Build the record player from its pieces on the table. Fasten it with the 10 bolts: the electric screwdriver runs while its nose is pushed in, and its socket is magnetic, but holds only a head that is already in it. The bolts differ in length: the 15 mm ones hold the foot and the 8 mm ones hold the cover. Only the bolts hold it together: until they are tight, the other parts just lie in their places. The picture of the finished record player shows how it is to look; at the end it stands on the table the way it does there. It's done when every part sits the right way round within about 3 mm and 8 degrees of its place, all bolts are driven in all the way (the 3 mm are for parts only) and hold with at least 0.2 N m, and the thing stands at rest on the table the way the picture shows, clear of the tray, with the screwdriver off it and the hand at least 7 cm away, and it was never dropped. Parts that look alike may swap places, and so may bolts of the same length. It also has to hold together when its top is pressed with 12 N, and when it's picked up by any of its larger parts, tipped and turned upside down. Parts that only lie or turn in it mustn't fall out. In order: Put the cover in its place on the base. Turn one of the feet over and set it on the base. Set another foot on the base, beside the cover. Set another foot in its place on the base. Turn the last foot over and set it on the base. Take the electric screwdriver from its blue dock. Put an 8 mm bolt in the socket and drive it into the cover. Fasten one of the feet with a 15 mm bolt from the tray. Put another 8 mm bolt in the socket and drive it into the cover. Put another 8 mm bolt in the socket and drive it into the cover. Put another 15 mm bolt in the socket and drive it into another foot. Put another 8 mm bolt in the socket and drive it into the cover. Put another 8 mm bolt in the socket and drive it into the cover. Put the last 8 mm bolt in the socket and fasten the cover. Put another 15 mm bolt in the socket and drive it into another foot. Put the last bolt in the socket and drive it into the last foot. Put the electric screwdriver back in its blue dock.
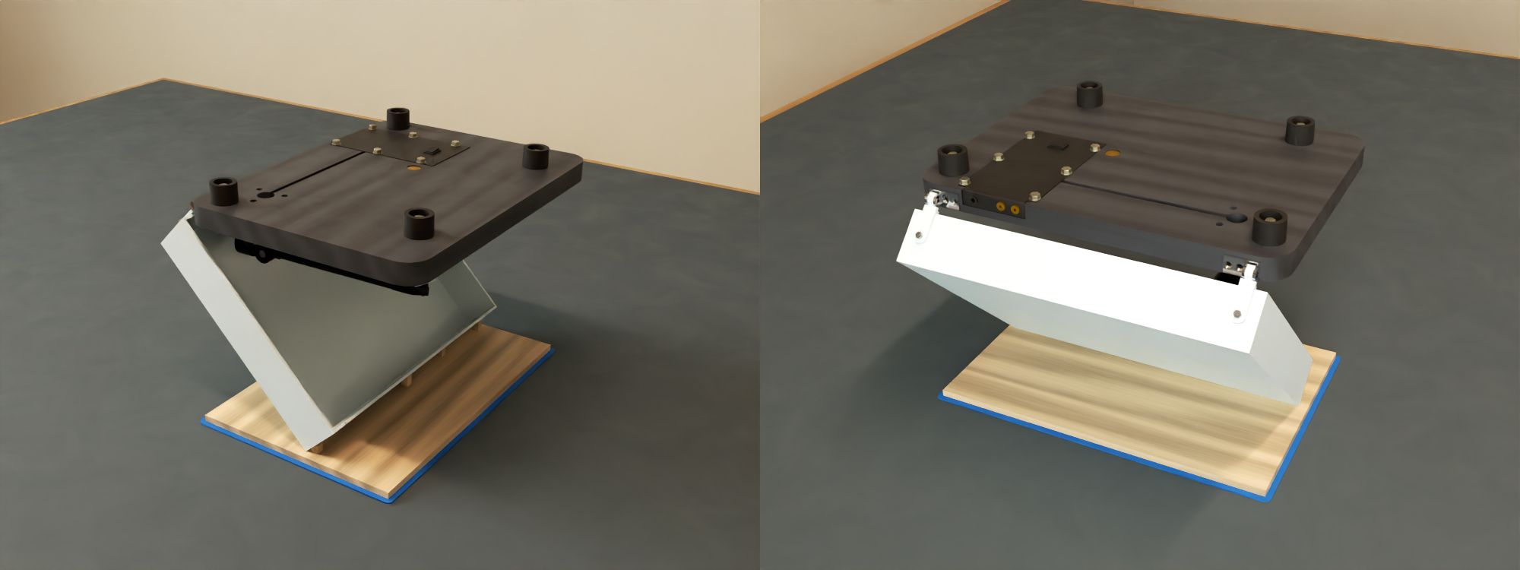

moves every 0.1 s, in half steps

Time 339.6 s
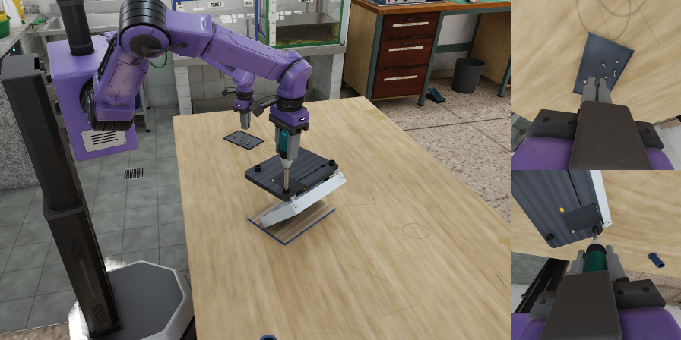C533 R520636471498600498559499419036e449548444 L489693626499600500446499416008e416600632

R493500500
R495500496
R497500492
R503500493
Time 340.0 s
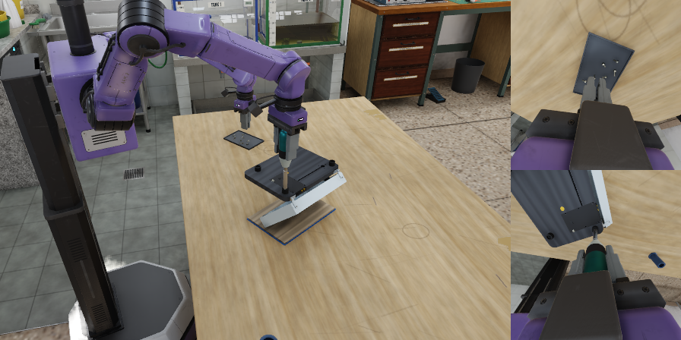C533 R519636471499600499559500419036e448548443 L489693626499600500446499416008e416600632

hold
R504500499
R501500504
hold
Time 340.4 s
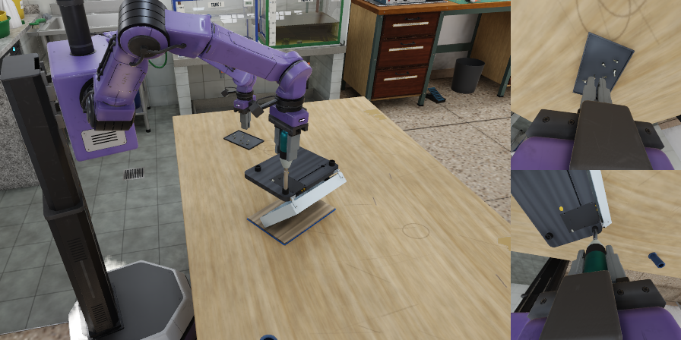C533 R519636471498600498559500419036e449548443 L489693626499600500446499416008e416600632

hold
hold
hold
hold
hold
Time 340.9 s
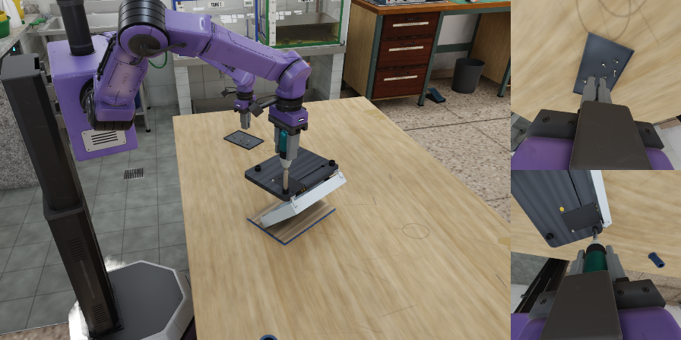C533 R519636471498600498559499419036e449548443 L489693626499600500446499416008e416600632

Re492450612
hold
hold
hold
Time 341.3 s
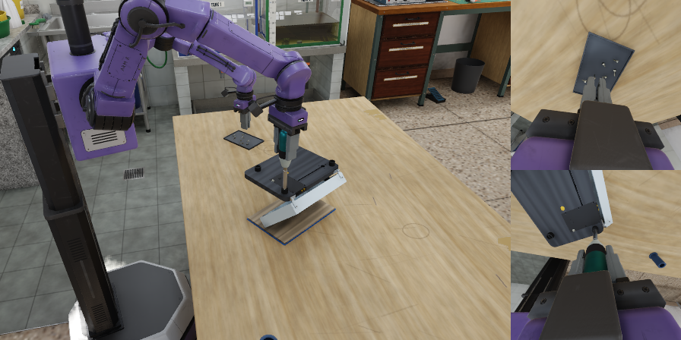C533 R519636471498600498559500419035e448542456 L489693626499600500446499416008e416600632

hold
hold
hold
hold
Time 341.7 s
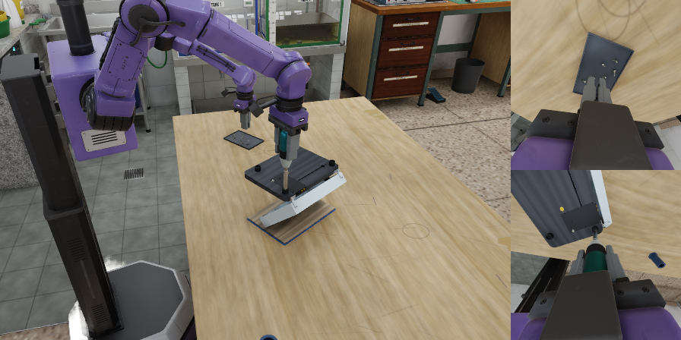C533 R519636471498600499559500419035e448542457 L489693626499600500446499416008e416600632

hold
R503500501
hold
R503500501
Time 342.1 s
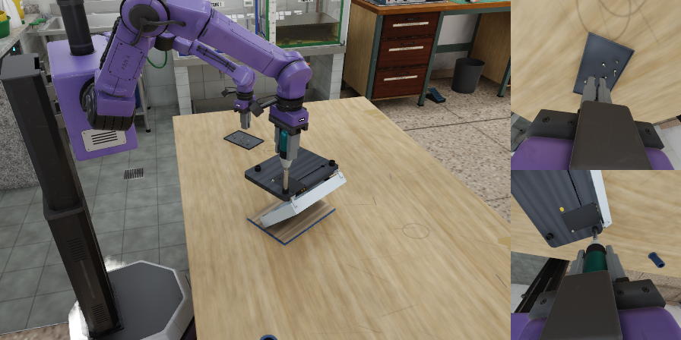C533 R519636471498600498559500419035e448542457 L489693626499600500446499416008e416600632

R501500502
R498500504
R497500502
R497502499
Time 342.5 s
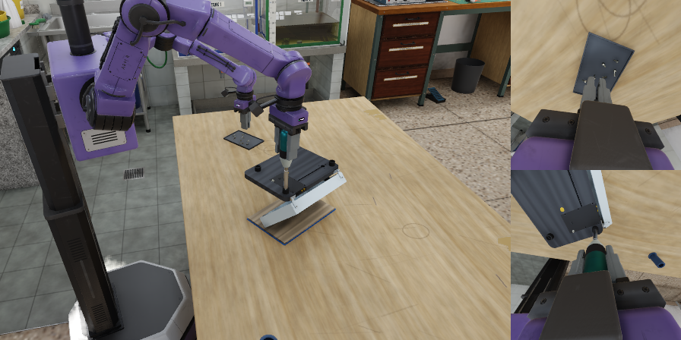C533 R519636471499600498559499419035e448542458 L489693626499600500446499416008e416600632

R498500497
R499500496
R502500496
R503500498
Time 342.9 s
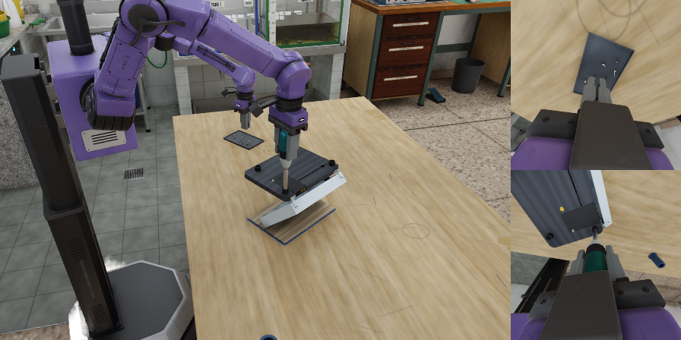C533 R519636471498600499559500419035e447542457 L489693626499600500446499416008e416600632

R506500501
R503500505
R499500506
R496500505
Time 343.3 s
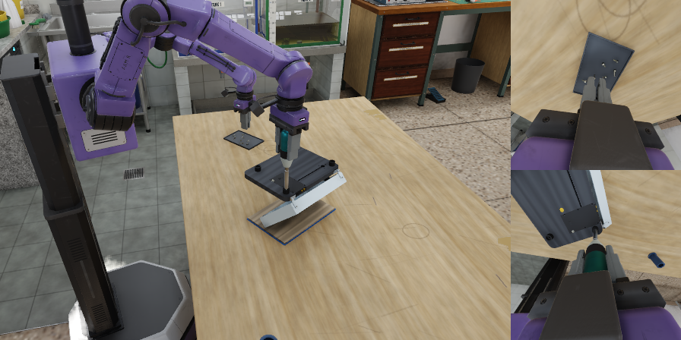C533 R520636471498600498559499419035e448542458 L489693626499600500446499416008e416600632

R494500502
R494500499
R495500496
R498500494
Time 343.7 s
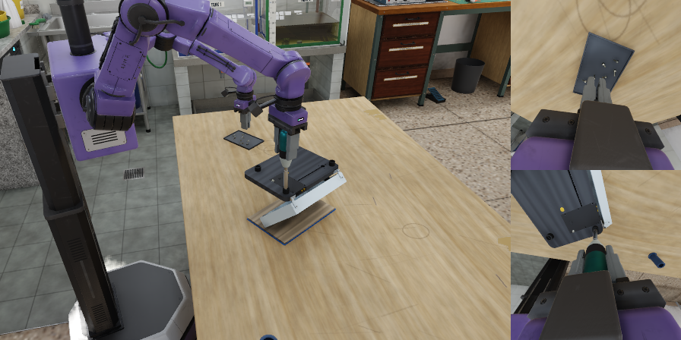C533 R519636471499600498559499419035e447541458 L489693626499600500446499416008e416600632

R503500493
R506500498
R507500503
R505500507
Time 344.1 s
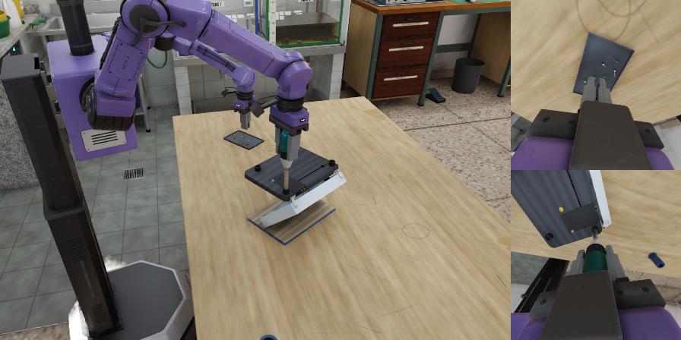C533 R520636471498600498559500419035e448542457 L489693626499600500446499416008e416600632

R500500507
R495500506
R492500503
R492500498
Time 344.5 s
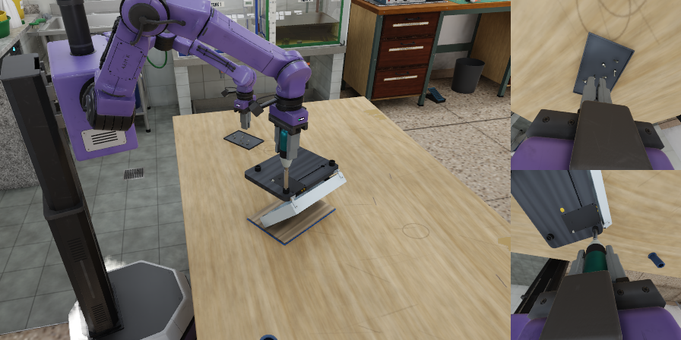C533 R519636472499600498559499419035e448542458 L489693626499600500446499416008e416600632

R495500496
R499500496
R503500498
hold
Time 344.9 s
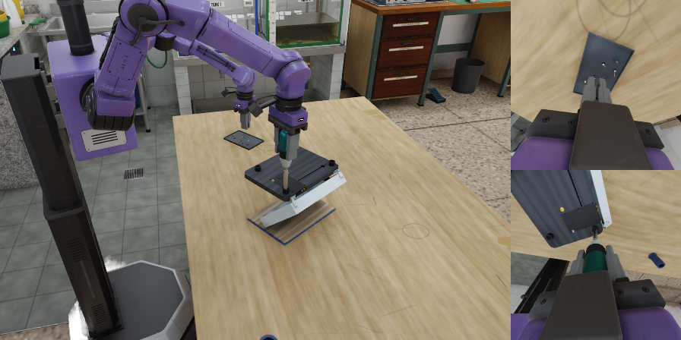C533 R519636471499600498559499419035e447541457 L489693626499600500446499416008e416600632

hold
hold
hold
hold
